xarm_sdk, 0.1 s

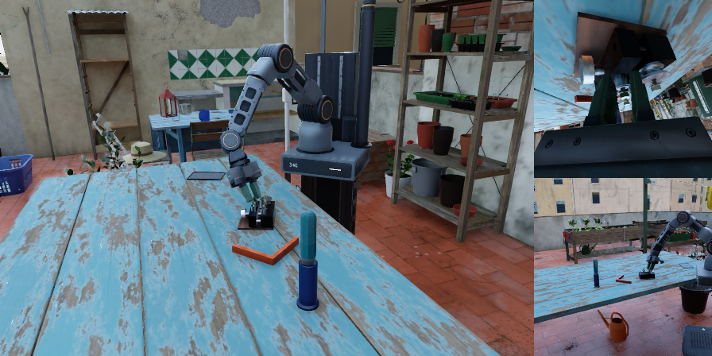R 543 -43 831, 21 50 -84, -81 57 14, 19. Base. Camera 1533 494 1277, -85 -42 -32, -43 90 -3
arm.set_servo_cartesian([543.3, -43.0, 831.3, 170.7, 31.2, -130.1])
arm.set_gripper_position(175)
base.move(0.0, 0.0, 0.0)

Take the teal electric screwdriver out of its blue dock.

arm.set_servo_cartesian([543.6, -41.6, 845.2, 170.7, 31.2, -130.1])
